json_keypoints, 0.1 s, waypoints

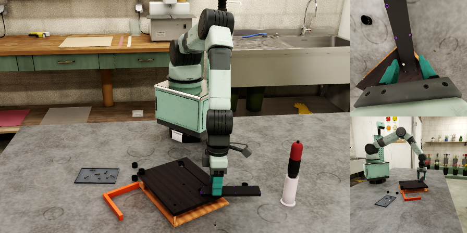R 369 378 80, -1 -1 -100, 77 64 -1, 54. Camera 1141 840 712, -71 -58 -40, -63 78 0
{"arm": {"points": [370.1, 379.1, 200.3, 340.5, 354.6, 80.7, 397.3, 401.9, 79.8]}}

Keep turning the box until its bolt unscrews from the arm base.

{"arm": {"points": [370.7, 376.0, 192.9, 339.9, 350.7, 73.4, 399.0, 399.9, 72.4]}}
